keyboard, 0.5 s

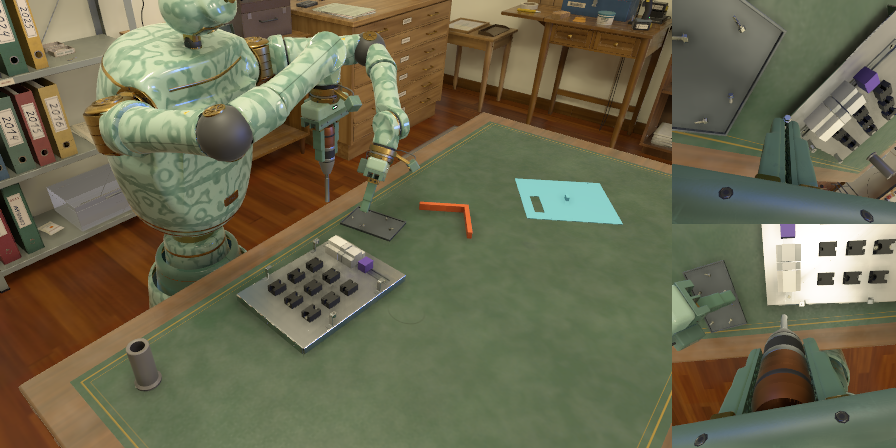R -24 511 1023, 0 100 -1, -56 -1 -83, 38. L 68 693 1081, -30 84 -45, -15 -50 -85, 2. Base. Camera 775, 0 57 82, 100 1 0

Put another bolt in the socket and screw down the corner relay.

R> d14 r13 w48 q6 x10 L> a23 r12 w1 k20 e29 l15 x2
